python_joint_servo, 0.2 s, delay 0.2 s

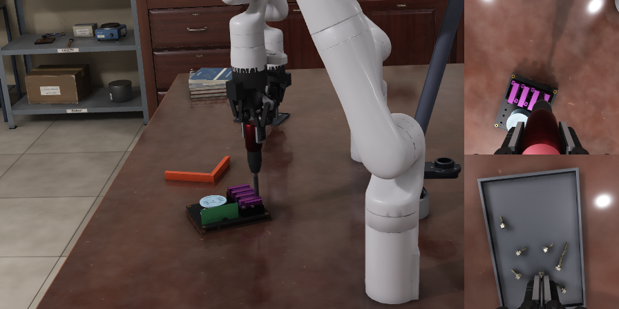R joints -23 45 42 114 -47 40 70, 322 -650 788, 0 0 -100, -42 -91 0, 1. L joints 25 25 -35 101 16 59 -111, 326 7 964, 0 -2 -100, -71 70 -1, 38. Camera 175 1571 1524, 12 -92 -36, -99 -10 -7
right.servo_j([-0.402, 0.784, 0.726, 1.986, -0.827, 0.692, 1.227])
right.gripper.move(0.001)
left.servo_j([0.437, 0.431, -0.607, 1.755, 0.271, 1.028, -1.929])
left.gripper.move(0.038)

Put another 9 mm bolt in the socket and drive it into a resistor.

right.servo_j([-0.385, 0.755, 0.753, 1.981, -0.791, 0.724, 1.198])
right.gripper.move(0.000)
left.servo_j([0.434, 0.443, -0.605, 1.774, 0.275, 1.001, -1.928])
left.gripper.move(0.028)
